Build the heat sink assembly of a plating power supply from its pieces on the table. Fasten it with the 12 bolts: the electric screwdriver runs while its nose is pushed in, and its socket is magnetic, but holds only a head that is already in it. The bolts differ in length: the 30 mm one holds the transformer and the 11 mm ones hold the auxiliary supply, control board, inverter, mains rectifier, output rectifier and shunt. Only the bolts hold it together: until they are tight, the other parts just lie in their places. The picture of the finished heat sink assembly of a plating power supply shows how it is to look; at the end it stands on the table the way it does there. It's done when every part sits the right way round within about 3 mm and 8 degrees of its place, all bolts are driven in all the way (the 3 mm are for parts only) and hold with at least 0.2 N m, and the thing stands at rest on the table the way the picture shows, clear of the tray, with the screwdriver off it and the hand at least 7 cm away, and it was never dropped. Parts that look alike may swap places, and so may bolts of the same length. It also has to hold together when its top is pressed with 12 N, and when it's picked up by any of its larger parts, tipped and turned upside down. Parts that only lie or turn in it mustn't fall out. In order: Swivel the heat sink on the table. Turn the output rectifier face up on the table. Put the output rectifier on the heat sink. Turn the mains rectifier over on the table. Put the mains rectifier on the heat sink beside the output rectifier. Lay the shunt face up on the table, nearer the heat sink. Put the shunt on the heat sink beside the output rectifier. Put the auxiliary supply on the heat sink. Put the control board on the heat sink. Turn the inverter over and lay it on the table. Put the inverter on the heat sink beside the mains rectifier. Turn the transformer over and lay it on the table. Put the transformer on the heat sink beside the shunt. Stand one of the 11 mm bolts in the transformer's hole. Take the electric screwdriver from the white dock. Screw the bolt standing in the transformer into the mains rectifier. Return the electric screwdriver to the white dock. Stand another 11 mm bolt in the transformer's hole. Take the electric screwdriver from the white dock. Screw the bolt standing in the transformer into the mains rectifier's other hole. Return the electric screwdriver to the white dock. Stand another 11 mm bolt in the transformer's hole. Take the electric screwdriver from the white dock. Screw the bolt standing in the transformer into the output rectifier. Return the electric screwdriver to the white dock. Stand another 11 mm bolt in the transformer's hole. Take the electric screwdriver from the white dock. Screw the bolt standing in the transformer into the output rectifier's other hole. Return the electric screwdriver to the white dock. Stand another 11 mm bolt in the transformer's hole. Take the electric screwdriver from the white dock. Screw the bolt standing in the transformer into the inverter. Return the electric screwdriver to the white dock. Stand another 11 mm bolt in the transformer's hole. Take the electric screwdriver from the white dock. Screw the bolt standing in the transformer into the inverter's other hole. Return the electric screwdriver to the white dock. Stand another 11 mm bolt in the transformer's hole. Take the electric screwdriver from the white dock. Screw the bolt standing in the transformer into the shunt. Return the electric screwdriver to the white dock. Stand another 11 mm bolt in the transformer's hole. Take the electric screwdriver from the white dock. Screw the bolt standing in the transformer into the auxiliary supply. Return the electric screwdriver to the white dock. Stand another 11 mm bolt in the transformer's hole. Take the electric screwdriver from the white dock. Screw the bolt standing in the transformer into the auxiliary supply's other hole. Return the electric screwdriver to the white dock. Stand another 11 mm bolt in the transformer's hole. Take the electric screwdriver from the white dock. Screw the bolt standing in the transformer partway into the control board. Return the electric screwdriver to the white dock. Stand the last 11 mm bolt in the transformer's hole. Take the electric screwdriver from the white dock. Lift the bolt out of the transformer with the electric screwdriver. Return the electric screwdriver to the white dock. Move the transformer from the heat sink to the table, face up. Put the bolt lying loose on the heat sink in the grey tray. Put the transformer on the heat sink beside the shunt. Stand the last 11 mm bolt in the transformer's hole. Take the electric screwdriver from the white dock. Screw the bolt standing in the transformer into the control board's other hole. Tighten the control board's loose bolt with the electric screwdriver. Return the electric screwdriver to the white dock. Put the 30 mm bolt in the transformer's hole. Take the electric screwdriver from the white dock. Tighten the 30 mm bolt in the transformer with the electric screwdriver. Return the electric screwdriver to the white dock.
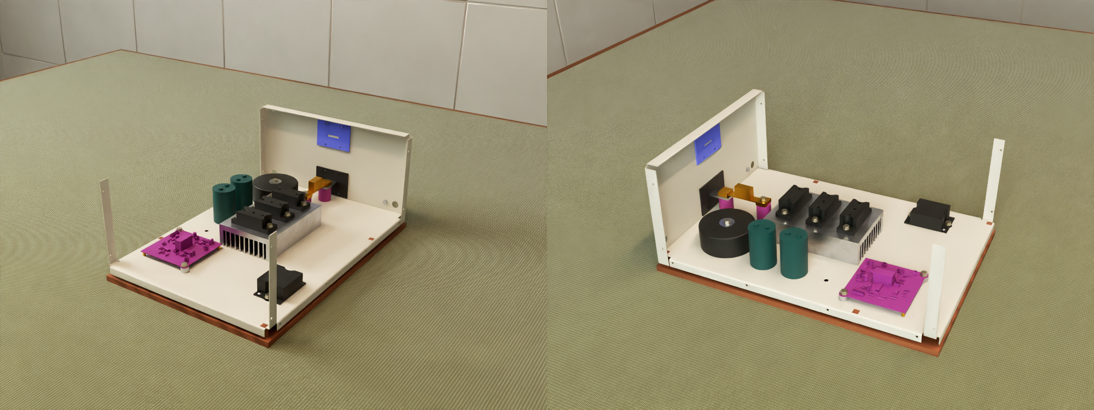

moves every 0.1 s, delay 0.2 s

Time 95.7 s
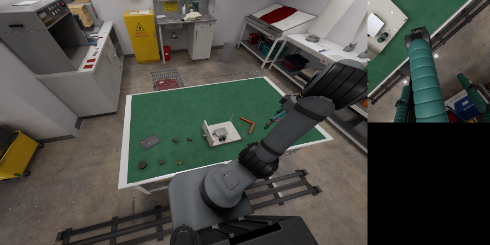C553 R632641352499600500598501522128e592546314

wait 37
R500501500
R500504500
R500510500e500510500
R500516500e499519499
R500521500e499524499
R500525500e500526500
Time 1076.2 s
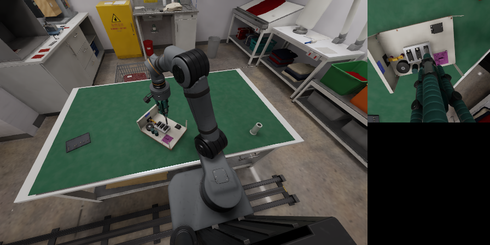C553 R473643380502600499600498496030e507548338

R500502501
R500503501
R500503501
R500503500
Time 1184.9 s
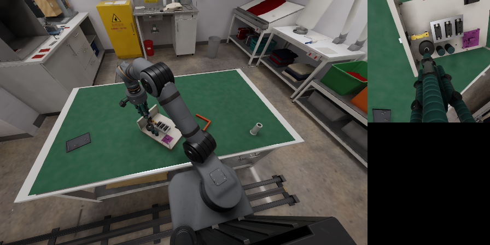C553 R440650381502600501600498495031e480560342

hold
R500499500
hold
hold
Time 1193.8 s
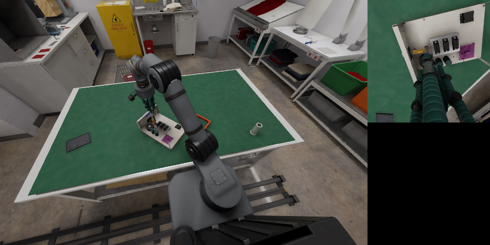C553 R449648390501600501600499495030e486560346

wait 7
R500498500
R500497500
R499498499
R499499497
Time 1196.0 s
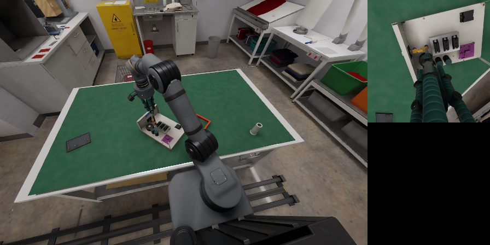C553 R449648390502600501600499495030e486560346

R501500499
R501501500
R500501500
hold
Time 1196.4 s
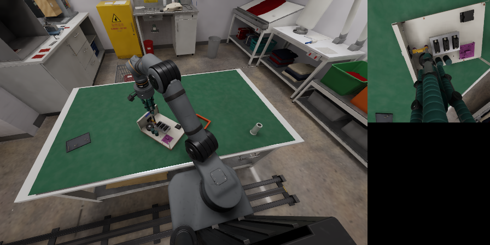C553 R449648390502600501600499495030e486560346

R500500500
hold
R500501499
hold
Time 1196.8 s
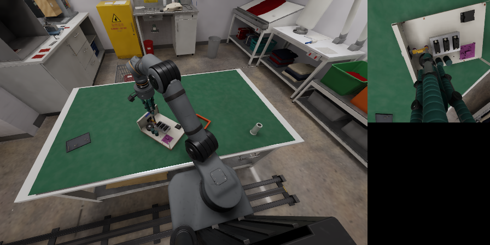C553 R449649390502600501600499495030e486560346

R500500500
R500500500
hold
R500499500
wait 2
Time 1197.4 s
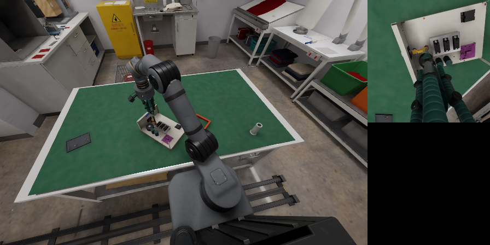C553 R449649390501600501600499495030e486560346

hold
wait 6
R501500499
R501500500
hold
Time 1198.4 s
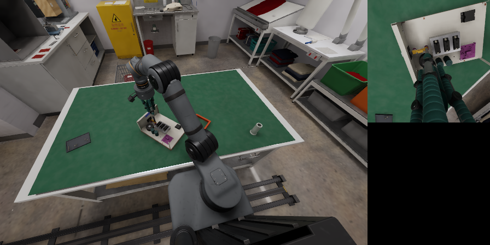C553 R449649390501600501600499495030e486560346

R500500501
hold
R499500500
hold
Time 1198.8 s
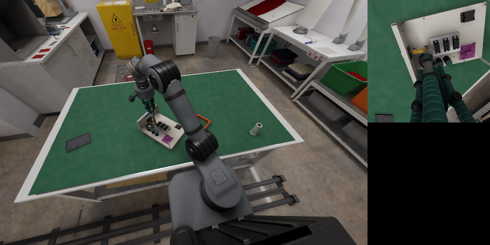C553 R449649390501600501600499495030e486560346

R500500499
hold
R501500499
R501500500
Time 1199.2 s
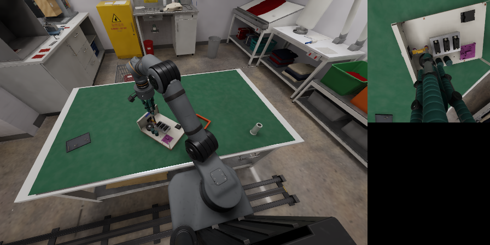C553 R449649390502600502600499495030e486560346

R500500501
R499500501
R499500500
R499500499
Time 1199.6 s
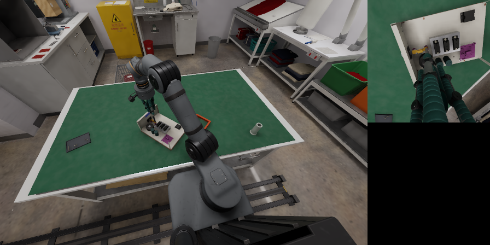C553 R449649390501600501600499495030e486560346

R500500499
R501500499
hold
R501500501
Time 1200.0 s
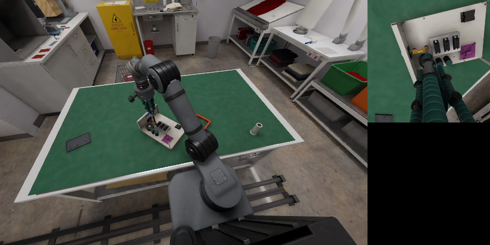C553 R449649390501600502600499495030e485560346

hold
R499500501
hold
hold
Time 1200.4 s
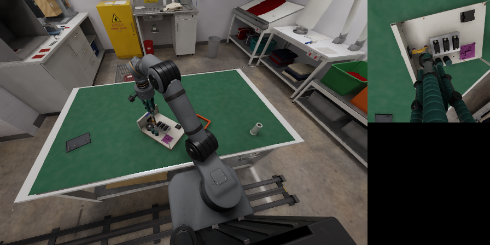C553 R449649390501600501600499495030e486560346

hold
hold
R501500500
hold
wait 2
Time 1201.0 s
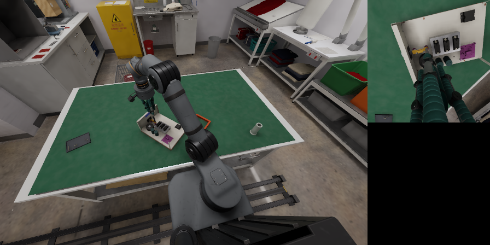C553 R449649390501600501600499495030e486560346

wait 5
R500500499
hold
hold
R500500500
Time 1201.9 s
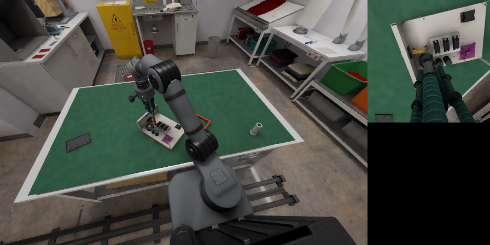C553 R449649390501600502600499495030e486560346

R500500501
hold
R499500501
hold
R499500499
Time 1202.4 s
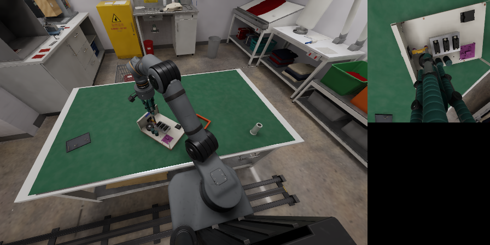C553 R449649390502600501600499495030e486560346

R500500499
R501500499
R502500500
R501500501
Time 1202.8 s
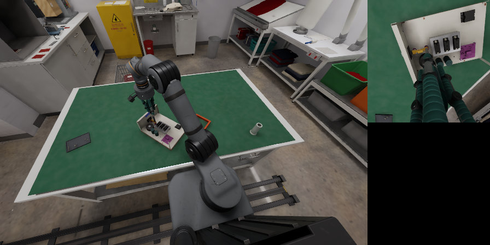C553 R449649390502600502600499495030e485560346

R500500502
R499500501
R499500499500499500500
hold
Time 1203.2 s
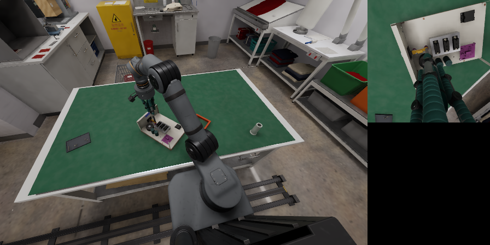C553 R449649390501600501600499495030e486560347

R500500498
R501500499
R501500500
R501500502
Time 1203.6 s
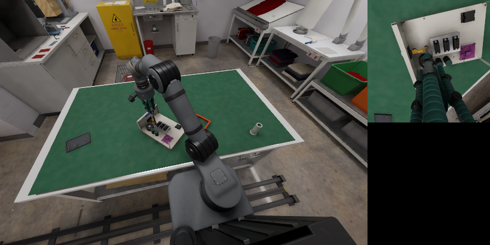C553 R449649390501600501600499496030e486560346

hold
R500500501
R500500500
hold
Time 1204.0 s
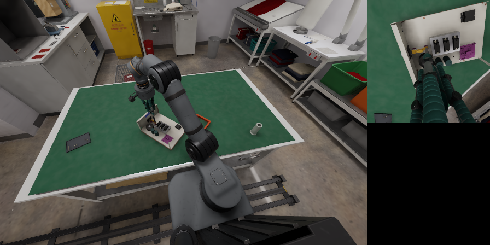C553 R449650390501600500600499496030e486560347

hold
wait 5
R500502500
R500503500
hold
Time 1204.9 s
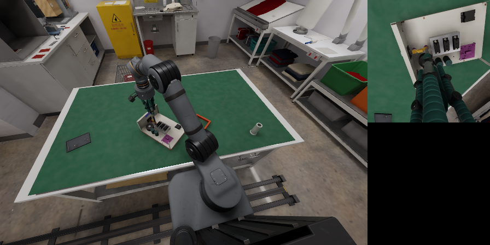C553 R449650390501600501600499496030e486560347

R499503500
R499504500
hold
hold
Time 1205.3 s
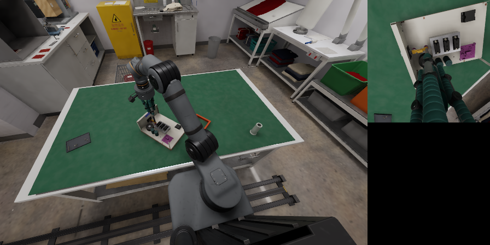C553 R449650390501600501600499496030e485560347

R500504500
hold
hold
hold
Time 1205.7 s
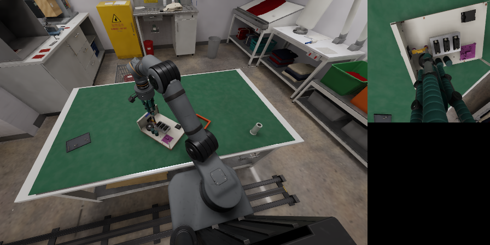C553 R449650390501600501600499496030e485560347

R500504501
hold
R500504500
hold
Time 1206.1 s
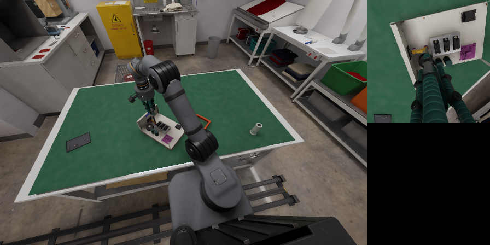C553 R449650390501600501600499496030e485560347

hold
R500504501
hold
hold
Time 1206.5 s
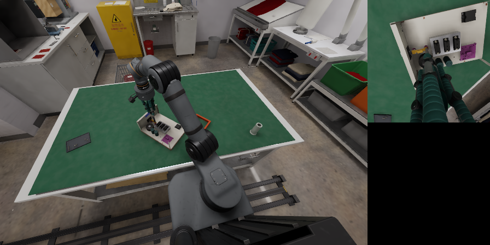C553 R449651390501600501600499496030e485560347

R500504500
hold
R500504500
hold
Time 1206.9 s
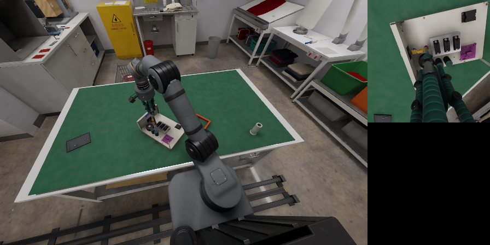C553 R449651390501600501600499496030e485560347

hold
hold
R500504501
hold
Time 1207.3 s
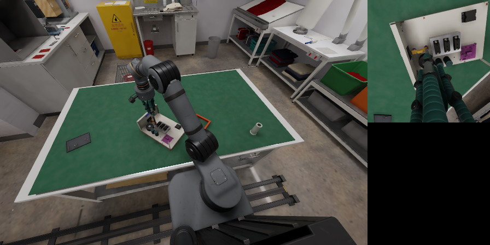C553 R449651390501600501600499496030e485560347

R500504500
R500504500
hold
R500504501
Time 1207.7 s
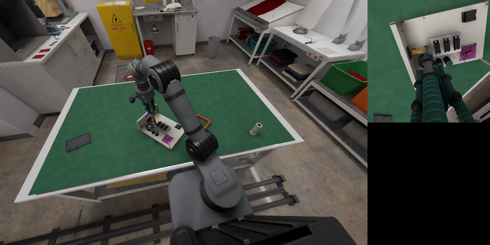C553 R449651390501600501600499496030e485560347

hold
R500504500
R500504500
hold
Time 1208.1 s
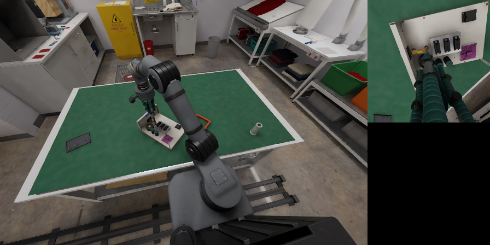C553 R449651390501600501600499496030e485560347

R500505501
hold
hold
hold
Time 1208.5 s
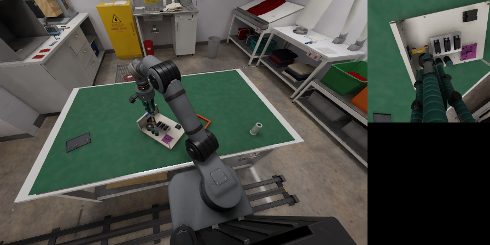C553 R449652390500600501600500496030e485560347

R501504501
Re495500498
hold
hold
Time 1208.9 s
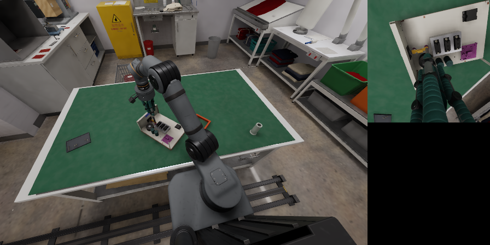C553 R449652390500600501600500496030e485560347

hold
hold
hold
hold
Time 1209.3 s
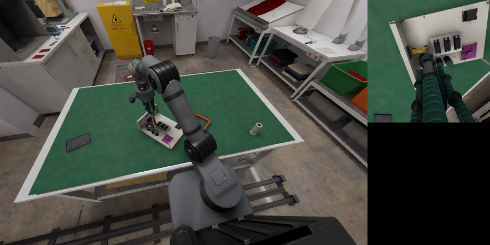C553 R449651390500600501600500496030e485560347

R501503501
R501502501
R501499501
R501495501
R503489501
R508479501
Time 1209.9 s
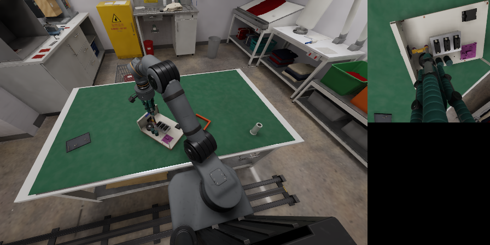C553 R449650390501600501600499496030e485560346

R514471499
R521467497
R528466497
R534465497
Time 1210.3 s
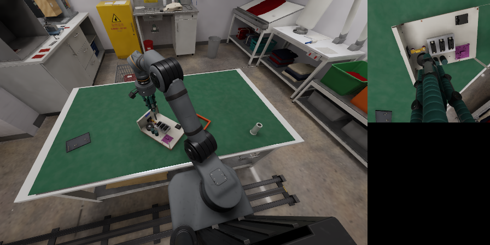C553 R453641390501600502600499496030e488557344

R538467496
R540472495
R542480495
R546488496
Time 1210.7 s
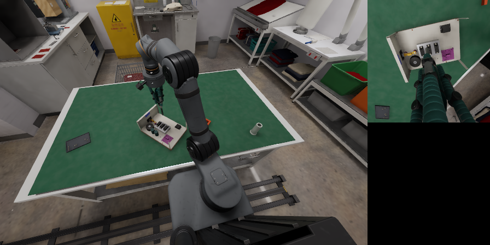C553 R468627388501600502600499496030e499549339

R549494496
R551498495
R551499495
R550499495
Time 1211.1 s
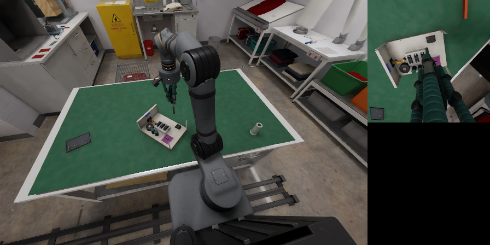C553 R488622386501600502600499496030e513544333

R550499495
R550500495
R551500496
R550499496
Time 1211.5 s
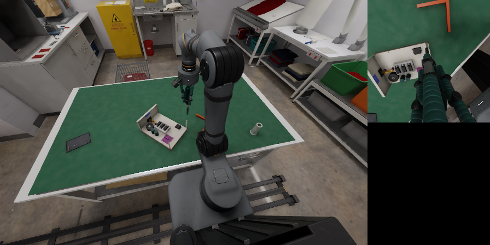C553 R511622384501600502600500496030e525541328

R549499495
R550499495
R550499495
R550499496
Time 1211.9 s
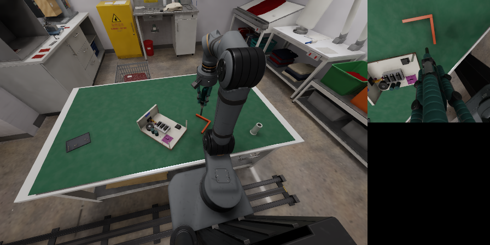C553 R533622383501600502600500496030e536540324

R550499496
R550499495
R550499495
R549499495
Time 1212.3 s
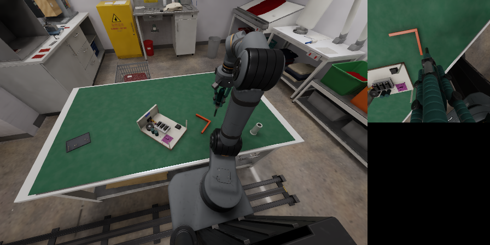C553 R555622381500600501600500496030e545540322

R549500495
R550499496
R551499496
R551499496
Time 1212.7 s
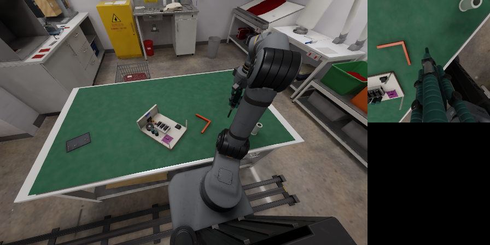C553 R577622379500600501600500496030e555540323

R550500495
R550501495
R549505495
R548509495
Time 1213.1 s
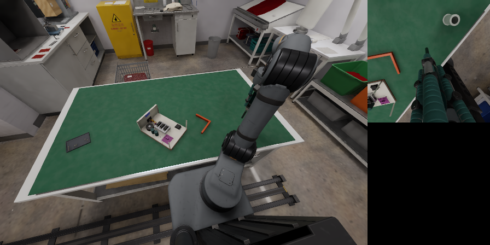C553 R599623377500600501600500496030e567542326

R546514496
R543518496
R537522496
R527525497
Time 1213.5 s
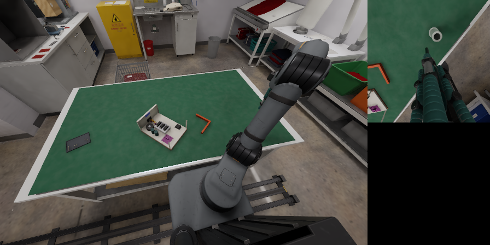C553 R620628376500600501600500496030e580546329

R516527499
R506529500
R501531500
R498531501
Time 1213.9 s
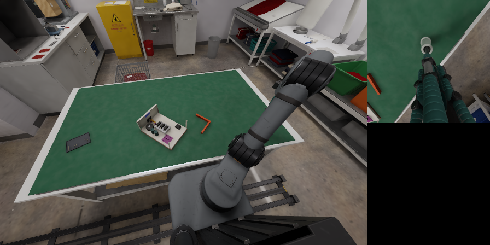C553 R630638375500600502600500496030e590551332

R498529500
R499525500
R499519500
R500513500
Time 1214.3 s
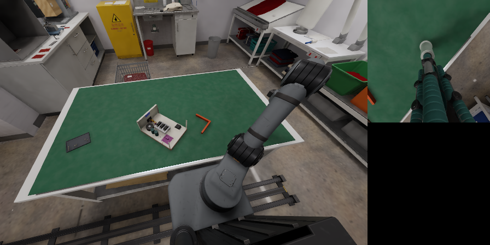C553 R631653374501600502600499496030e592554335

R500508500
R500504500
R500503501
hold
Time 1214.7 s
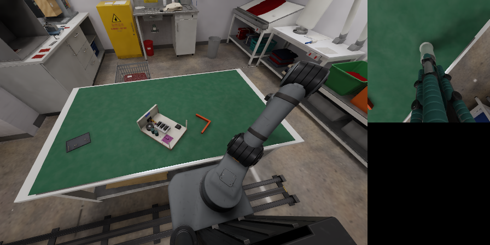C553 R631659374501600502600499496030e594556337

hold
R501500501
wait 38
R501500501500500500528
R501501501
hold
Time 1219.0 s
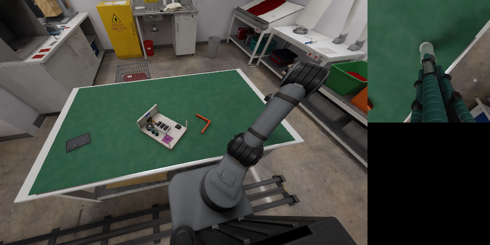C553 R631659374501600501600499496030e594556337

R500500500
hold
hold
hold
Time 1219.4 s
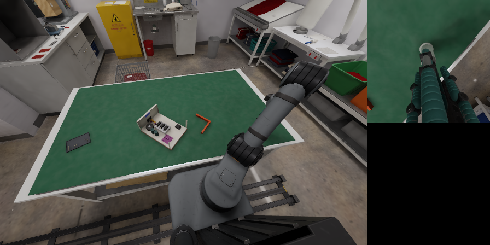C553 R631660375501600501600500496056e594556337

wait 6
R500499500
R500496500
R500488500
R500479500
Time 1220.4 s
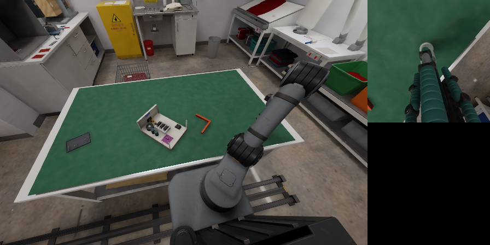C553 R631659375501600501600499496058e594556337

R500469499
R499461499
R499456500500500500500
R499455500
